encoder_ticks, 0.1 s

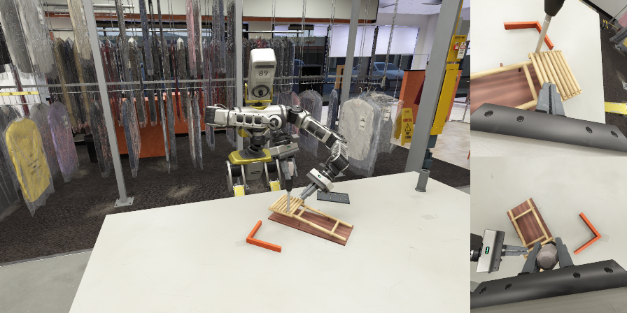R joints 105 18 -101 69 96 -69 26, 606 -56 227, 35 17 -92, 42 -91 -1, 27. L joints 64 27 -65 67 -73 65 -52, 547 34 92, 1 -76 -65, -97 -16 16, 2. Torso joints 351. Base. Camera 1436 -471 630, -92 22 -34, 24 97 -2
3244,2257,895,2834,3139,1268,2345,27,2771,2358,1303,2814,1223,2783,1461,2,351,0,0,2048

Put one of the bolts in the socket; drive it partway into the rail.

3240,2257,893,2834,3137,1273,2345,0,2732,2284,1356,2727,1269,2766,1267,3,351,0,0,2048
